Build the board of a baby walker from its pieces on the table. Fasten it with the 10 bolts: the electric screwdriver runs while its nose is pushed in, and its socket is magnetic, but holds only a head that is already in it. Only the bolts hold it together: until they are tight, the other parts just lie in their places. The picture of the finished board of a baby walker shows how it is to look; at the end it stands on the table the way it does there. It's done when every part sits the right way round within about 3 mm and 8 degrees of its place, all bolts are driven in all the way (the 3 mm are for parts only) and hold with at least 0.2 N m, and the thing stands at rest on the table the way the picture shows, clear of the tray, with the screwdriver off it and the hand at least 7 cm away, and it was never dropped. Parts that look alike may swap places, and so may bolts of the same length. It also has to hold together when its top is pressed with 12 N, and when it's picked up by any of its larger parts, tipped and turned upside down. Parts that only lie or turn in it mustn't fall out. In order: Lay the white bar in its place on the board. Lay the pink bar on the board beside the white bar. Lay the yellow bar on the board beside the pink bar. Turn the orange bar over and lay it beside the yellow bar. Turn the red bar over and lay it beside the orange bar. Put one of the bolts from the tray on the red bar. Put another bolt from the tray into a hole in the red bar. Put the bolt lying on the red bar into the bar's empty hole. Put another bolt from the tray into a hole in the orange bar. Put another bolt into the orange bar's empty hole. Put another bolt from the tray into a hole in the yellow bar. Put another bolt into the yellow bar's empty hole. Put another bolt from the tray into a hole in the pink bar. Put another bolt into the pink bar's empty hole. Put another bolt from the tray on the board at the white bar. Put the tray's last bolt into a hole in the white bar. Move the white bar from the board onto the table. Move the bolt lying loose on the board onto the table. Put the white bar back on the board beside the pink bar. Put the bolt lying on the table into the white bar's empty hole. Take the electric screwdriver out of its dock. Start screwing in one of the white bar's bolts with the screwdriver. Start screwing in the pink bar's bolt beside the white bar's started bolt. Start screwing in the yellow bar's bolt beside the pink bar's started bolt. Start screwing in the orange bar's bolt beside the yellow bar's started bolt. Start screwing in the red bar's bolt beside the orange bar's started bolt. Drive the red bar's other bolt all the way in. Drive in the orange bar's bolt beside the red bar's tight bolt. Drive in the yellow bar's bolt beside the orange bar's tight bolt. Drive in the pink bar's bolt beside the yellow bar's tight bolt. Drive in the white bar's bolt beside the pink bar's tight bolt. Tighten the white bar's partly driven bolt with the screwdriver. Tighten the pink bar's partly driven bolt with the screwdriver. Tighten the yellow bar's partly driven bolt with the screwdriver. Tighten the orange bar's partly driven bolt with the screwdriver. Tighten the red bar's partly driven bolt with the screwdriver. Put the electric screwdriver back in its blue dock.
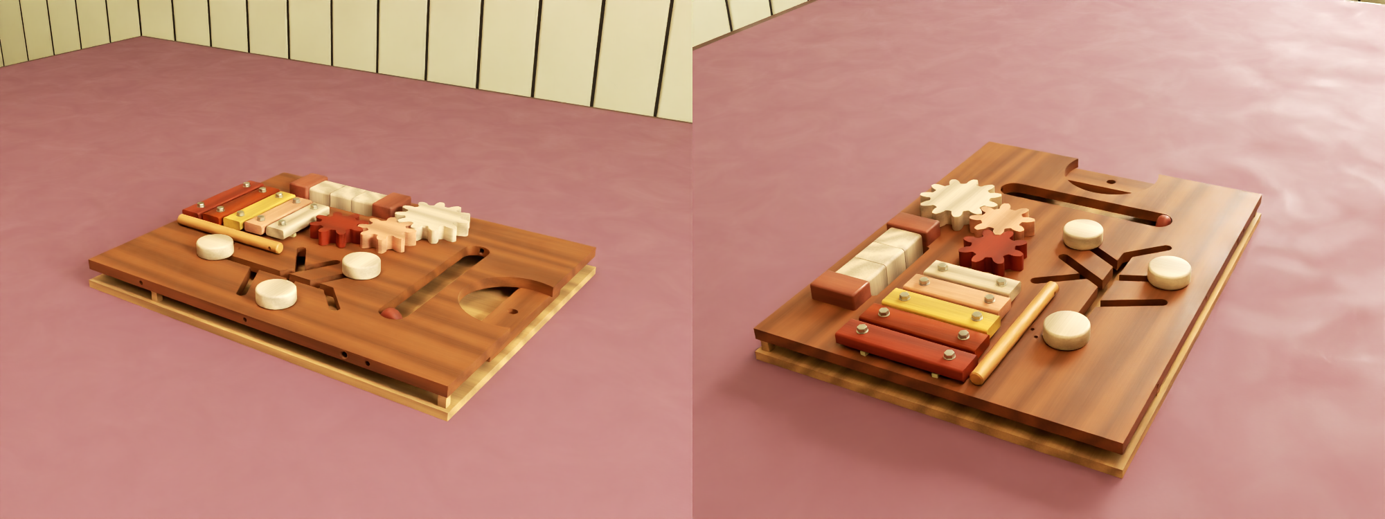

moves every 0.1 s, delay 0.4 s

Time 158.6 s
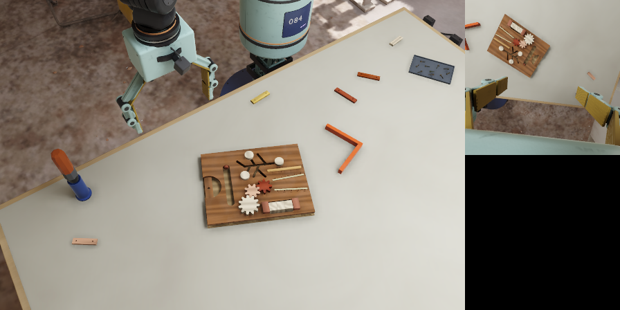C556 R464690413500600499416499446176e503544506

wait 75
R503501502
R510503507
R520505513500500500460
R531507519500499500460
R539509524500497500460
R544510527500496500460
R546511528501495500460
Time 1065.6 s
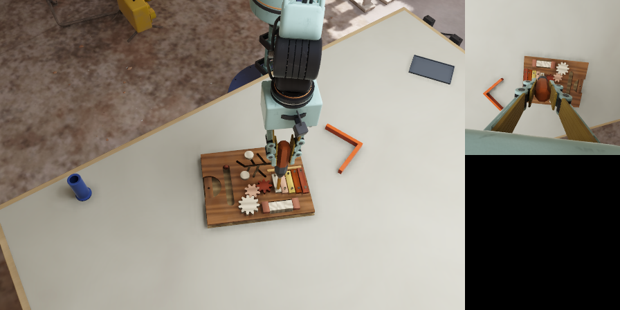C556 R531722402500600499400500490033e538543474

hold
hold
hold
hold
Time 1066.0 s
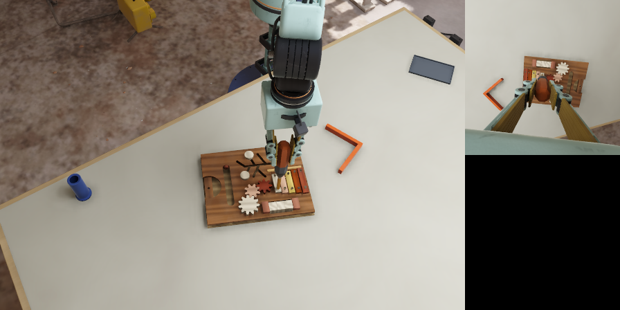C556 R531722402500600499400500490033e538543474

hold
hold
hold
hold
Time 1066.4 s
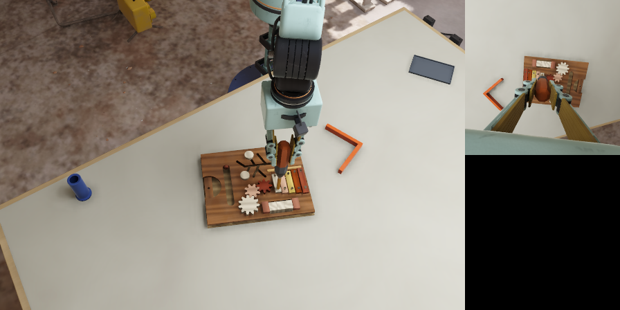C556 R531722402500600499400500490033e538543474

hold
hold
hold
hold
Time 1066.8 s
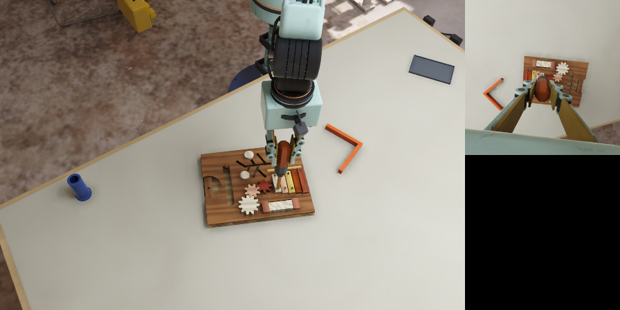C556 R531722402500600499400500490033e538543474

hold
hold
hold
hold
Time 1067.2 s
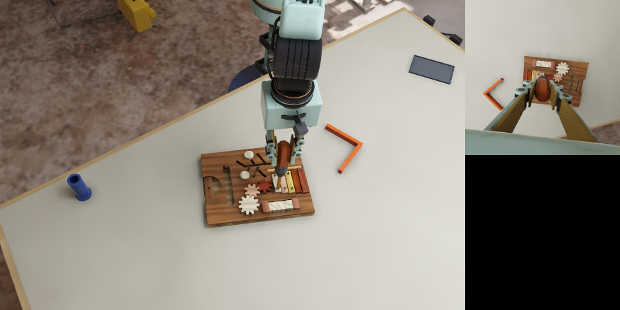C556 R531722402500600499400500490033e538543474

hold
hold
R501499499501497500500
R502500499501495500500
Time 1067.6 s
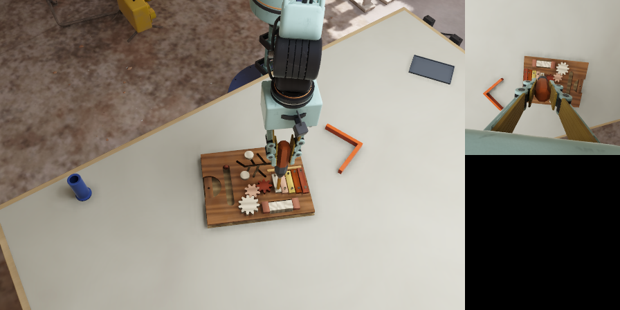C556 R531722402500600499400500490033e538543474

R502500499501493500500
R500500500500493500500
R498500500500493500500
R497499500500493500500
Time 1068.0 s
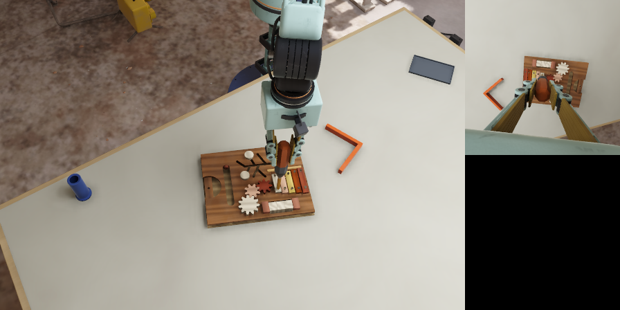C556 R531722402500600499401500489033e538543474

R498500500500493500500
R501500500500493500500
R502499499500493501500
R503499499500492501500
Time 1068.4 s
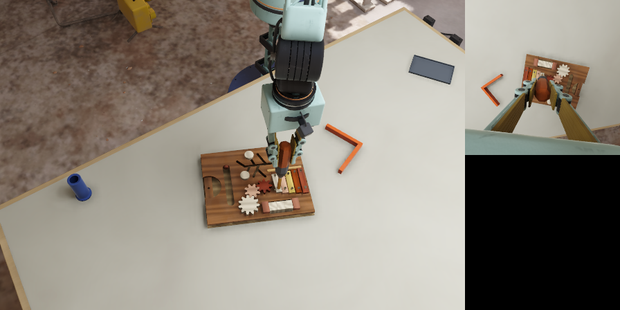C556 R531722402500600500402500479033e539544473

R502500500500493500500
R499500501500493499500
R498500502500493499500
R498500502500493500500
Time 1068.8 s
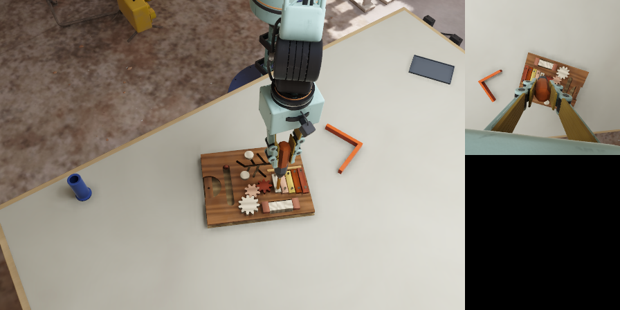C556 R531722402500600500405500469033e539544473

R499500501500493500500
R500500499501493500500
R500500498501493500500
R501500497500493501500
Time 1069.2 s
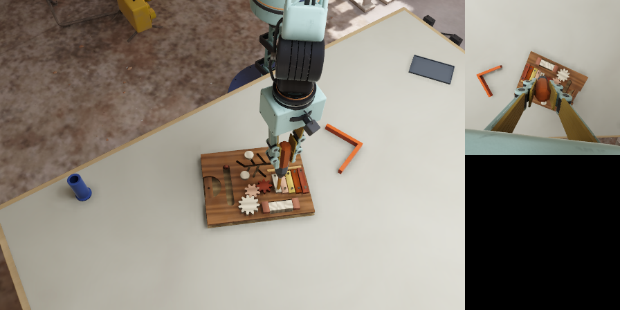C556 R531722402500600500409500459033e539544473

R501500499499493500500
R500499500499493500500
R499499501500501500500
R500500501500511500500
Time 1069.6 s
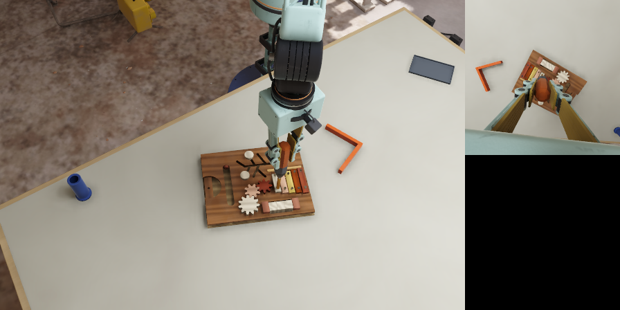C556 R531722402500600500413500450033e539544473

R500500500500517500500
R500500500500518500500
R500500500501518500500
R500500500500518500500
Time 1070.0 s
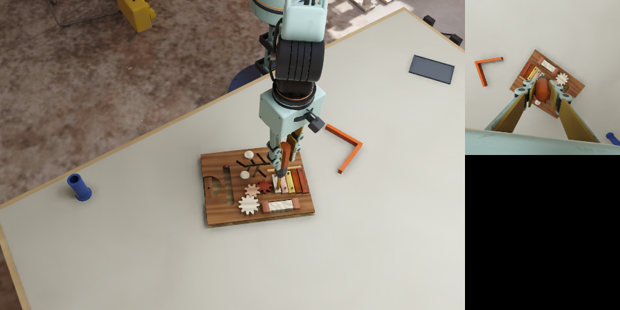C556 R531722402500600500417499444033e539544473

R500500500500518500500
R500500501500517500500
R500500500500512500500
hold
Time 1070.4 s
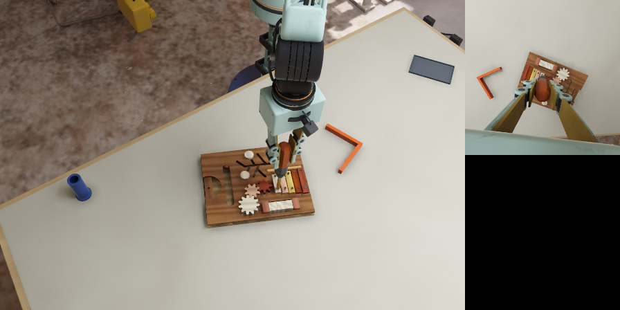C556 R531722402500600500407500464033e539544473

hold
hold
hold
hold
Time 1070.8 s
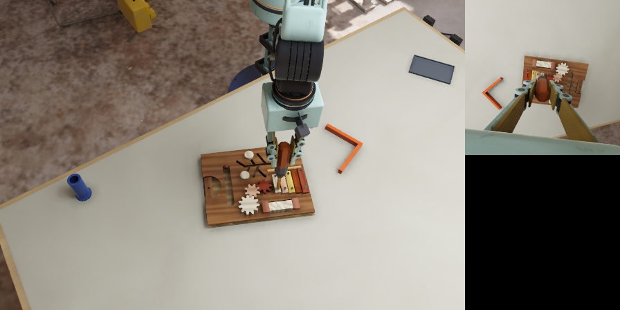C556 R531722402500600500401500489033e539544473

hold
hold
hold
hold
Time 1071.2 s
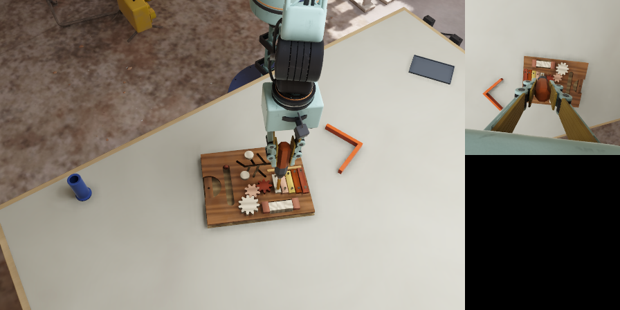C556 R531722402500600500401500490033e539544473

hold
hold
hold
hold
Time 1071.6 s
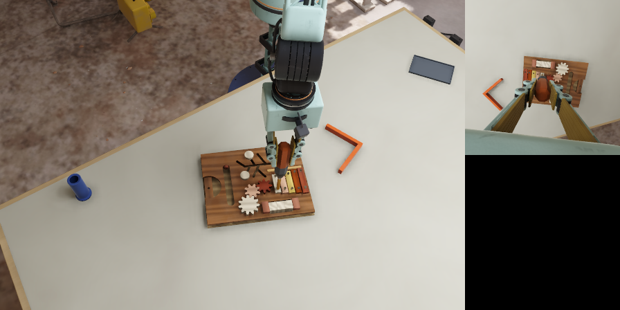C556 R531722402500600500401500490033e539544473

hold
hold
hold
hold
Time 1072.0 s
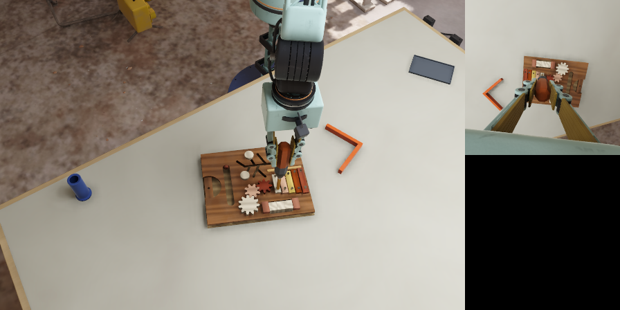C556 R531722402500600500401500490033e539544473

hold
hold
hold
hold
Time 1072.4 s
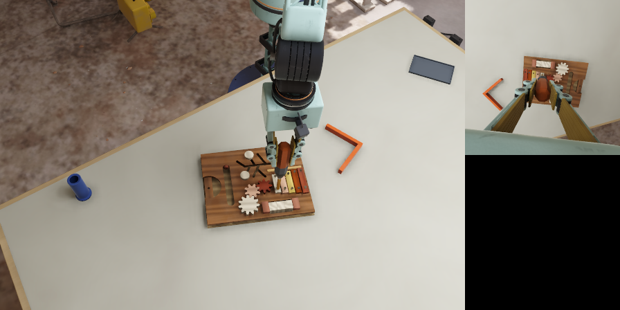C556 R531722402500600500401500490033e539544473

hold
hold
hold
hold
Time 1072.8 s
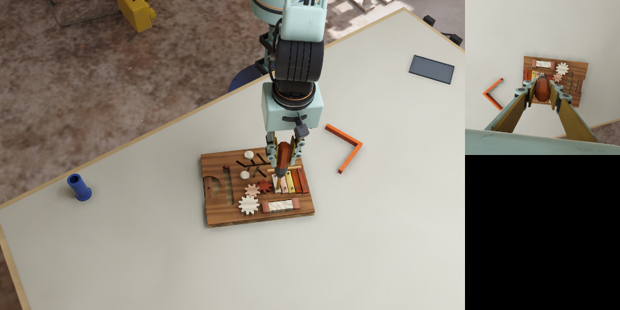C556 R531722402500600500401500490033e539544473

hold
hold
hold
hold
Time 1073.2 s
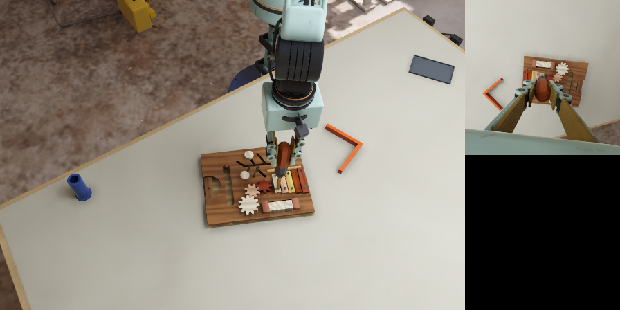C556 R531722402500600500401500490033e539544473

hold
hold
hold
hold
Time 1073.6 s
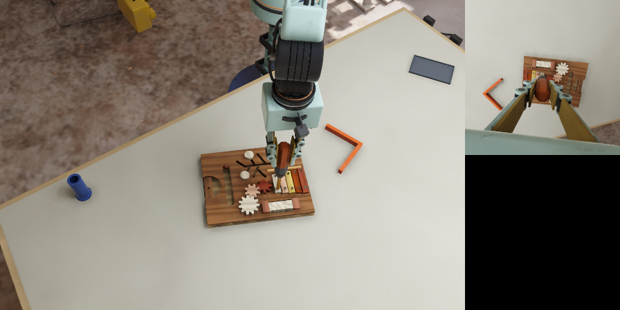C556 R531722402500600500401500490033e539544473

hold
hold
hold
hold
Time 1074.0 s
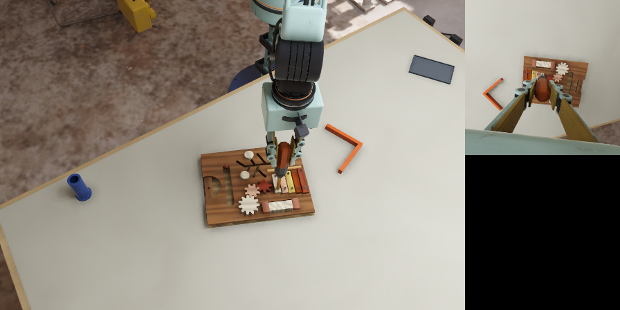C556 R531722402500600500401500490033e539544473

hold
hold
hold
hold
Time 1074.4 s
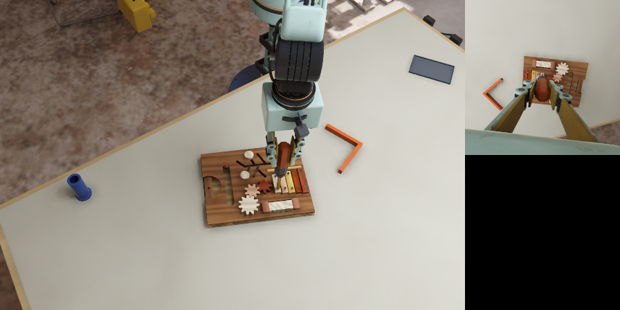C556 R531722402500600500401500490033e539544473

hold
hold
hold
hold
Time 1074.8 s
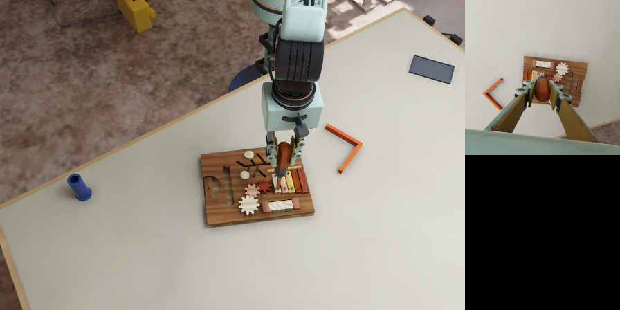C556 R531722402500600500401500490033e539544473

hold
hold
hold
hold
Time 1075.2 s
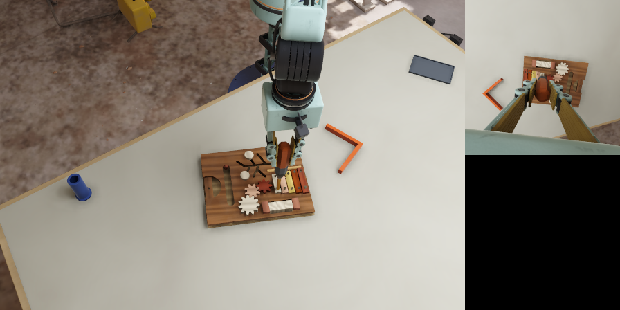C556 R531722402500600500401500490033e539544473

hold
hold
hold
hold
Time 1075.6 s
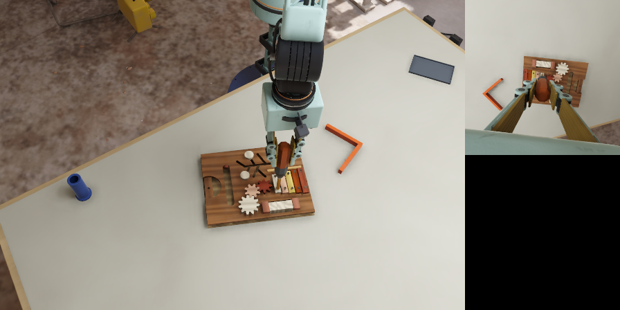C556 R531722402500600500401500490033e539544473

hold
hold
hold
hold
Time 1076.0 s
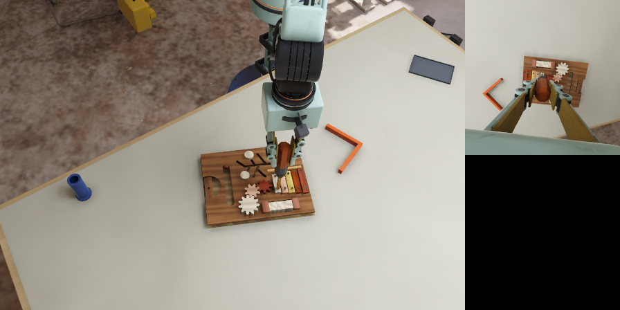C556 R531722402500600500401500490033e539544473

hold
hold
hold
hold
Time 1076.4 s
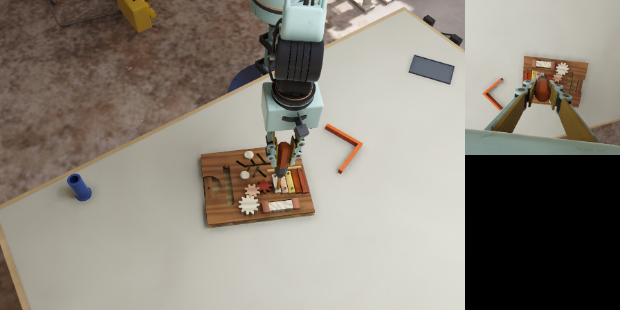C556 R531722402500600500401500490033e539544473

hold
hold
hold
hold
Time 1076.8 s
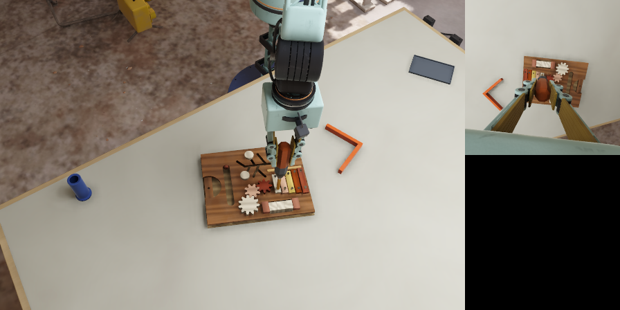C556 R531722402500600500401500490033e539544473

hold
hold
hold
hold
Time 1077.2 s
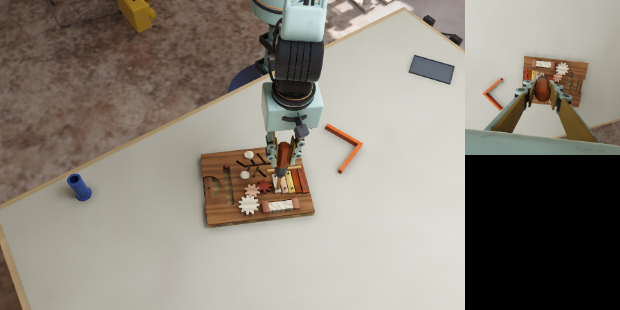C556 R531722402500600500401500490033e539544473

hold
hold
hold
hold
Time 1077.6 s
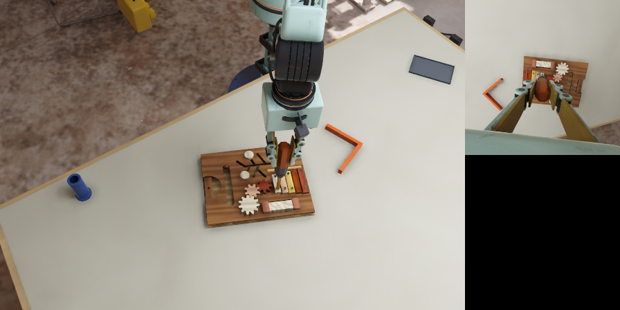C556 R531722402500600500401500490033e539544473

hold
hold
hold
hold
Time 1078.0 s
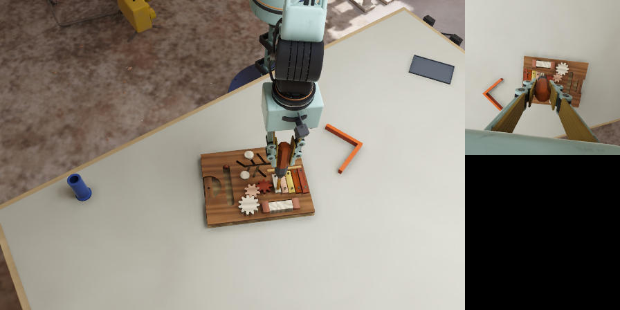C556 R531722402500600500401500490033e539544473

hold
hold
hold
hold
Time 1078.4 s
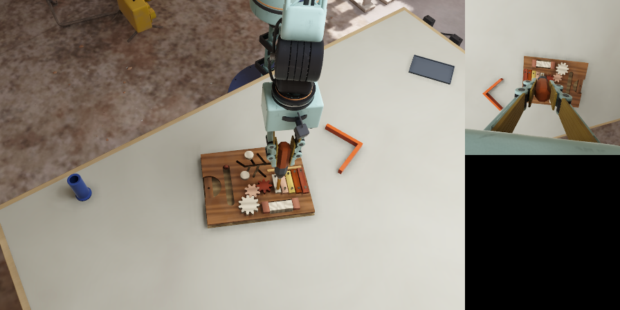C556 R531722402500600500401500490033e539544473

hold
hold
hold
hold
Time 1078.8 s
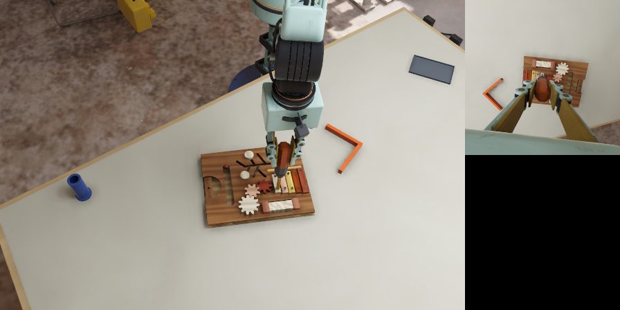C556 R531722402500600500401500490033e539544473

hold
hold
hold
hold
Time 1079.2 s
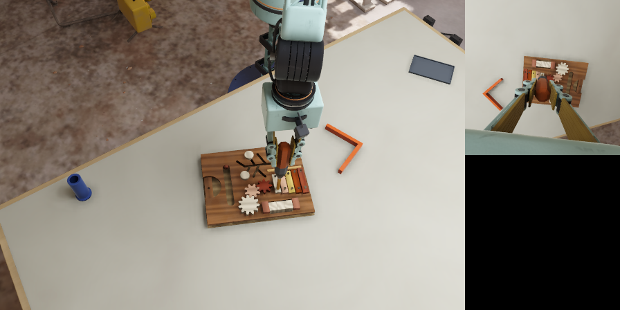C556 R531722402500600500401500490033e539544473

hold
hold
hold
hold
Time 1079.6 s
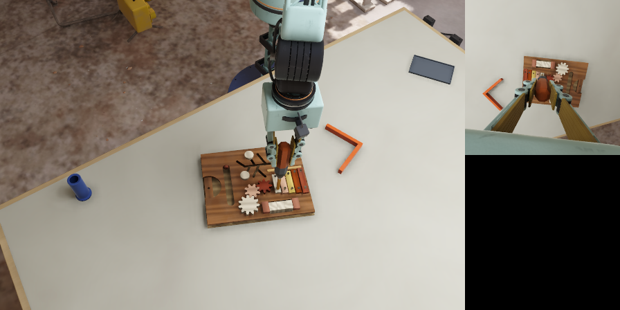C556 R531722402500600500401500490033e539544473

hold
hold
hold
hold
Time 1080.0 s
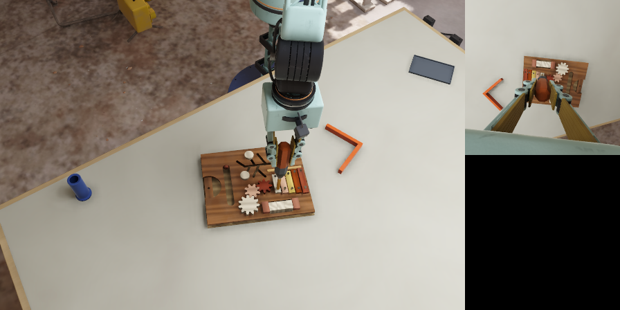C556 R531722402500600500401500490033e539544473

hold
hold
hold
hold
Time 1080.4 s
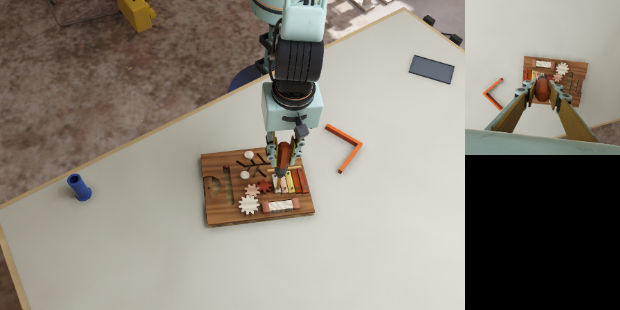C556 R531722402500600500401500490033e539544473

hold
hold
hold
hold
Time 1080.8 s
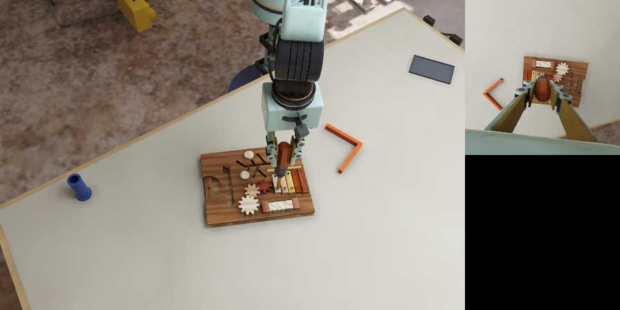C556 R531722402500600500401500490033e539544473

hold
hold
hold
hold
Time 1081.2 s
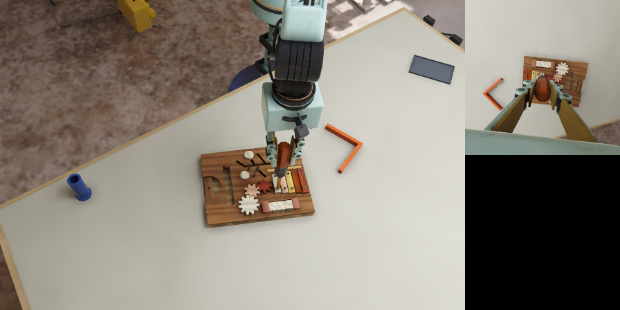C556 R531722402500600500401500490033e539544473

hold
hold
hold
hold
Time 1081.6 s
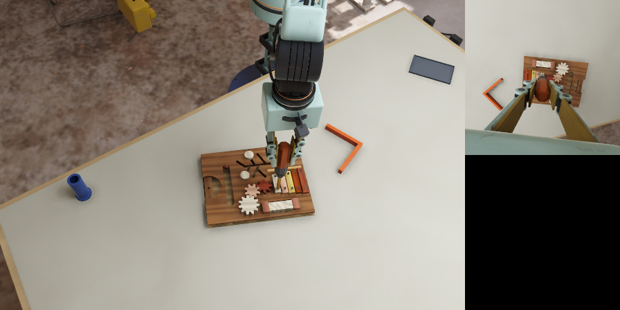C556 R531722402500600500401500490033e539544473

hold
hold
hold
hold
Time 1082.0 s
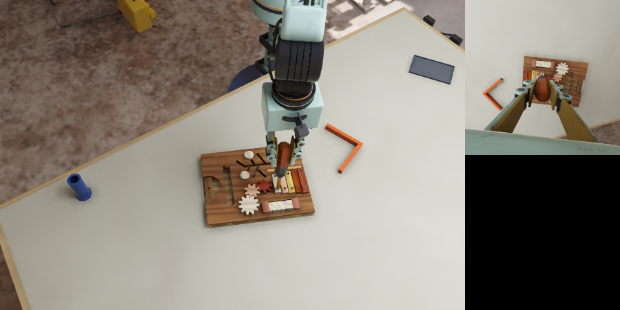C556 R531722402500600500401500490033e539544473

hold
hold
hold
hold
